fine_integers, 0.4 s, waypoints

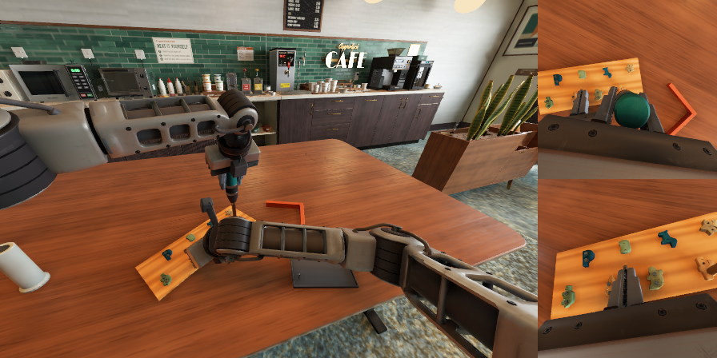R 493 100 23, 56 47 -69, 64 -76 0, 2. L 560 7 172, 39 15 -91, 34 -94 -1, 32. Base. Head -10 31. Camera 127 -16 430, 85 -15 -51, -18 -98 0
49260,9969,2275,-24990,-9156,-10792,249,55983,742,17230,-29491,-5205,-6354,3233,0,0,0,-1807,5330

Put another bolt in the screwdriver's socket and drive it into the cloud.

49156,9807,1295,-25193,-9188,-10489,537,56083,731,16508,-29523,-5194,-6321,2253,6,6,3,-1811,5330
